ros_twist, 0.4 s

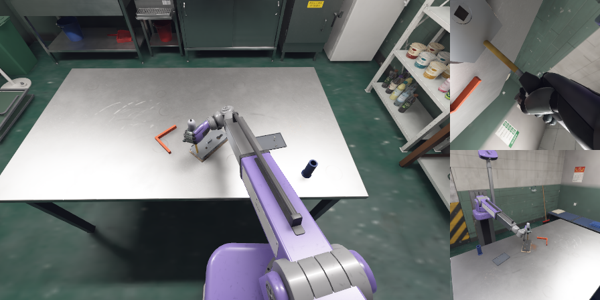R 626 380 153, 17 98 -11, -97 15 -17, 0, tips 36 65 102, 19 32 74, 6 28 74, -8 26 69, -20 27 69. Base. Head 1 55. Camera 28 173 894, 57 1 -82, 2 -100 0

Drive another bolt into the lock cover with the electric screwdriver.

twist: {linear: {x: -0.007, y: -0.004, z: 0.029}, angular: {x: -0.01, y: 0.00, z: 0.04}}
gripper: {position: 0.000}
thumb: {thumb_x: 0.000, thumb_y: 0.000, thumb_z: 0.000}
index: {index_x: 0.000, index_y: 0.000, index_z: 0.000}
middle: {middle_x: 0.000, middle_y: 0.003, middle_z: 0.002}
ring: {ring_x: 0.000, ring_y: 0.000, ring_z: 0.000}
little: {little_x: 0.000, little_y: 0.000, little_z: 0.000}
cmd_vel: {linear: {x: 0.000, y: 0.000}, angular: {z: 0.000}}
head: {pan: 0.00, tilt: 0.00}
